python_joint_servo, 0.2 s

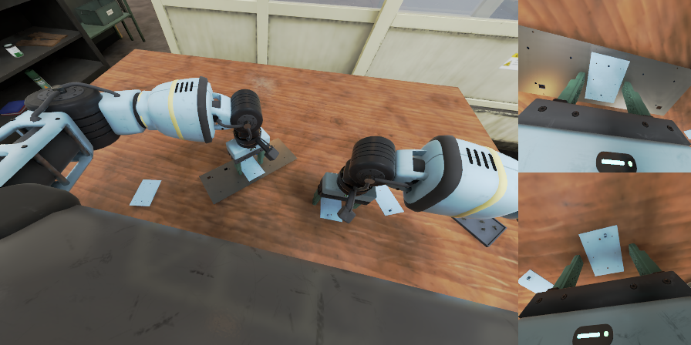R joints 108 39 -95 118 -105 84 -101, 425 -148 772, 0 -1 -100, -2 100 -1, 84. L joints 109 30 -91 100 -102 85 -64, 498 114 781, 0 0 -100, -71 70 0, 68. Torso joints 356. Base. Camera 198 15 1242, 51 12 -85, 22 -97 0
right.servo_j([1.883, 0.687, -1.653, 2.052, -1.828, 1.460, -1.771])
right.gripper.move(0.084)
left.servo_j([1.898, 0.524, -1.595, 1.747, -1.772, 1.481, -1.109])
left.gripper.move(0.068)
torso.move(0.356)
base.move(0.000, 0.000, 0.000)

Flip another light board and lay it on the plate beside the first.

right.servo_j([1.880, 0.689, -1.655, 2.050, -1.833, 1.456, -1.774])
left.servo_j([1.898, 0.524, -1.595, 1.746, -1.771, 1.481, -1.109])
